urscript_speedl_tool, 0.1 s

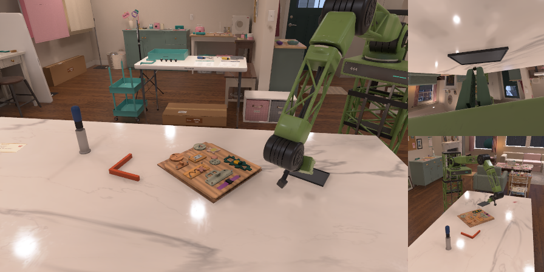R 358 540 791, 53 64 56, -79 14 59, 6. Base. Camera 593, 0 45 89, 100 0 0

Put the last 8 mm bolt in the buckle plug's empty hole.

speedl(in_tool([0.100, 0.140, -0.126, 0.01, 0.78, 0.12]), a=5)
rq_move(255)
set_base([0.000, 0.000, 0.00])
